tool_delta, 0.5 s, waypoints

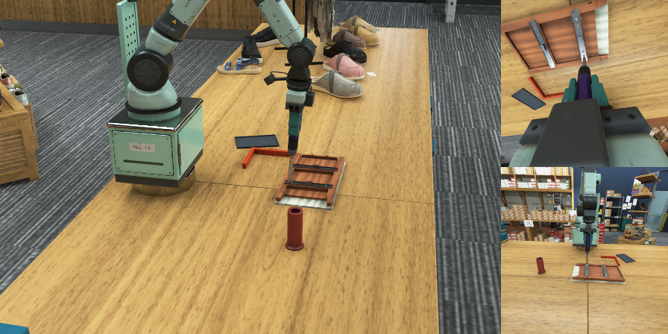R 117 698 1739, -7 100 2, -25 0 -97, 27. Camera 901, -1 43 90, 100 1 0

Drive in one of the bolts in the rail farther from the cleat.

R498501496500500500473
